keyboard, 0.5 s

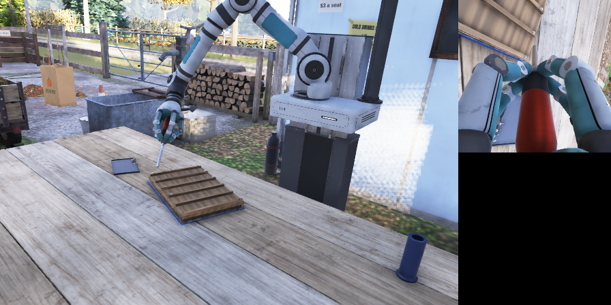R -219 383 1170, -9 70 -70, -98 -20 -7, 20, tips 0 -19 145, 18 -5 145, 10 14 145, -10 14 145, -17 -6 146. Base. Camera 1293, 2 34 94, 100 -5 0

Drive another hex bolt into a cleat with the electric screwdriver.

> d6 f17 w49 k17 e34 l20 x15 index 0 -1 0
